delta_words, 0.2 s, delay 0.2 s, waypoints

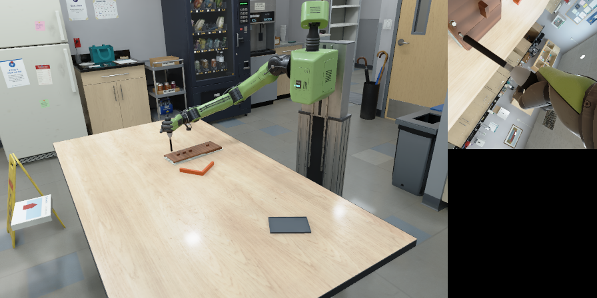R -380 605 1730, -100 3 -9, 9 3 -100, 0, tips 35 64 103, 20 38 67, 6 37 66, -10 36 60. Base. Camera 778, -2 40 92, 100 4 0

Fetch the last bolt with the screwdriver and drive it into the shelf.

R right 2 down 2 ccw 1 tipright 1t500501499i501507492m500510494r499509494 B500500500
